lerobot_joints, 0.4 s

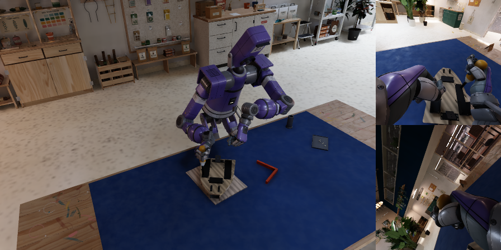R joints 8 29 11 122 128 45 -14, 483 -436 227, 100 -1 8, -2 -100 6, 0, tips 36 63 103, 20 36 70, 6 34 70, -9 32 63. L joints 98 -3 -75 91 54 -70 88, 421 -272 208, -37 -49 -79, -92 29 25, 0, tips 35 -65 102, 21 -42 64, 5 -40 64, -10 -38 58. Torso joints 409. Base. Camera 1393 -945 1104, -77 34 -54, 44 90 -5
{"right_j1.pos": 8.4, "right_j2.pos": 29.2, "right_j3.pos": 11.1, "right_j4.pos": 122.2, "right_j5.pos": 128.0, "right_j6.pos": 44.8, "right_j7.pos": -13.8, "right_grip.pos": 0, "right_thumb_x.pos": 35.8, "right_thumb_y.pos": 63.2, "right_thumb_z.pos": 102.7, "right_index_x.pos": 19.6, "right_index_y.pos": 35.5, "right_index_z.pos": 70.4, "right_middle_x.pos": 6.0, "right_middle_y.pos": 34.4, "right_middle_z.pos": 69.6, "right_ring_x.pos": -9.2, "right_ring_y.pos": 32.1, "right_ring_z.pos": 63.5, "left_j1.pos": 97.8, "left_j2.pos": -3.3, "left_j3.pos": -74.9, "left_j4.pos": 90.8, "left_j5.pos": 54.0, "left_j6.pos": -69.9, "left_j7.pos": 87.8, "left_grip.pos": 0, "left_thumb_x.pos": 34.7, "left_thumb_y.pos": -64.6, "left_thumb_z.pos": 102.2, "left_index_x.pos": 21.0, "left_index_y.pos": -42.3, "left_index_z.pos": 63.8, "left_middle_x.pos": 5.2, "left_middle_y.pos": -40.0, "left_middle_z.pos": 63.9, "left_ring_x.pos": -10.3, "left_ring_y.pos": -38.1, "left_ring_z.pos": 58.3, "t1.pos": 409.0, "forward.pos": 0.0, "left.pos": 0.0, "turn_left.pos": 0.0}

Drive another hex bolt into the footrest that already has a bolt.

{"right_j1.pos": 8.5, "right_j2.pos": 28.7, "right_j3.pos": 10.9, "right_j4.pos": 121.6, "right_j5.pos": 127.5, "right_j6.pos": 44.5, "right_j7.pos": -13.3, "right_grip.pos": 0, "right_thumb_x.pos": 34.2, "right_thumb_y.pos": 65.6, "right_thumb_z.pos": 101.4, "right_index_x.pos": 20.7, "right_index_y.pos": 44.3, "right_index_z.pos": 58.2, "right_middle_x.pos": 6.3, "right_middle_y.pos": 44.4, "right_middle_z.pos": 59.7, "right_ring_x.pos": -10.2, "right_ring_y.pos": 41.0, "right_ring_z.pos": 53.4, "left_j1.pos": 97.8, "left_j2.pos": -3.4, "left_j3.pos": -75.0, "left_j4.pos": 90.7, "left_j5.pos": 54.0, "left_j6.pos": -69.9, "left_j7.pos": 87.7, "left_grip.pos": 0, "left_thumb_x.pos": 34.6, "left_thumb_y.pos": -65.3, "left_thumb_z.pos": 101.9, "left_index_x.pos": 21.1, "left_index_y.pos": -42.1, "left_index_z.pos": 64.6, "left_middle_x.pos": 5.3, "left_middle_y.pos": -40.4, "left_middle_z.pos": 64.0, "left_ring_x.pos": -10.4, "left_ring_y.pos": -38.2, "left_ring_z.pos": 59.1, "t1.pos": 408.8, "forward.pos": 0.0, "left.pos": 0.2, "turn_left.pos": 0.0}
